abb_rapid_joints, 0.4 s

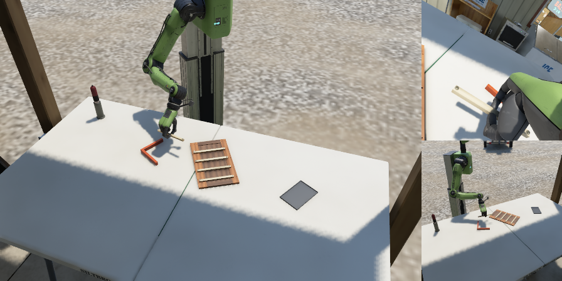R joints -8 37 104 -78 75, 424 -437 79, 8 -1 -100, 46 -89 4, 0, tips 18 35 106, 18 57 108, 6 44 64, -10 42 57. Torso joints 763. Base. Camera 1714 -862 1197, -68 34 -65, 45 89 -1
MoveAbsJ [-7.6,36.9,104.0,-78.2,74.8], vmax, fine, tool0;
g_MoveTo 0.4;
Set_thumb [17.6,35.1,106.1];
Set_index [18.4,56.8,108.0];
Set_middle [6.4,44.3,64.5];
Set_ring [-9.9,42.2,57.4];
Set_torso [763.3];
Set_base [0.0,0.0,0.0];

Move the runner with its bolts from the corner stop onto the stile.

MoveAbsJ [-7.7,34.8,105.9,-75.7,67.3], vmax, fine, tool0;
g_MoveTo 0.2;
Set_thumb [17.5,39.1,104.2];
Set_index [19.4,53.4,106.4];
Set_middle [6.4,44.3,64.4];
Set_ring [-9.9,42.2,57.3];
Set_base [-0.2,0.0,0.0];
